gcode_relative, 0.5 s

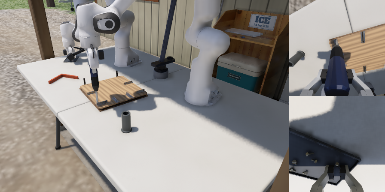R 342 -680 17, 0 0 -100, 17 99 0, 11. L 528 90 217, 0 -1 -100, -37 -93 1, 33. Camera 946 966 587, -56 -67 -48, -77 64 0

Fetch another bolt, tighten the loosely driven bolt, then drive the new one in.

T1 G91 G1 X2.2 Y-0.8 Z-1.6
T2 G91 G1 X0.0 Y-0.1 Z0.0 A0.0 B0.0 C0.0 S0.0
